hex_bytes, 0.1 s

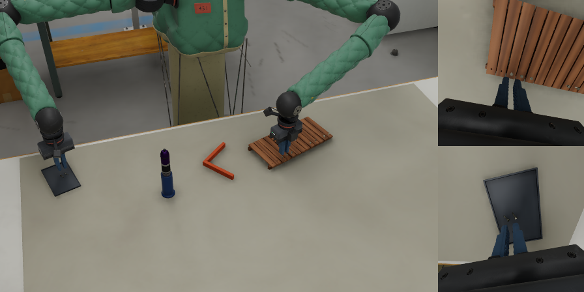R -554 1316 1322, 0 100 0, -84 0 -55, 9. L 243 1288 1379, 1 100 0, 82 -1 57, 10. Base. Camera 1357, 0 68 74, 100 -1 0

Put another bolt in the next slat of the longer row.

80D7FE8008017FE98AE9B800800800800800800E79800800800
